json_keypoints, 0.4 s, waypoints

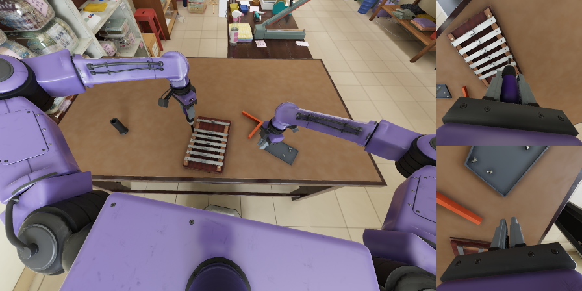R 484 -126 71, -10 17 -98, -89 -45 2, 10. L 505 215 199, 1 -1 -100, 58 81 0, 31. Base. Camera 114 12 683, 47 9 -88, 19 -98 0
{"right": {"points": [496.0, -146.5, 188.3, 497.2, -119.5, 70.5, 470.2, -133.1, 70.9]}, "left": {"points": [503.3, 216.2, 319.0, 520.0, 235.9, 199.1, 490.3, 194.5, 199.0]}, "base": [0.0, 0.0, 0.000]}

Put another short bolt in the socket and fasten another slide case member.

{"right": {"points": [494.6, -185.0, 186.6, 485.5, -165.2, 67.6, 474.3, -193.3, 67.6]}, "left": {"points": [503.0, 216.1, 319.5, 516.7, 231.7, 199.5, 492.9, 198.5, 199.5]}}
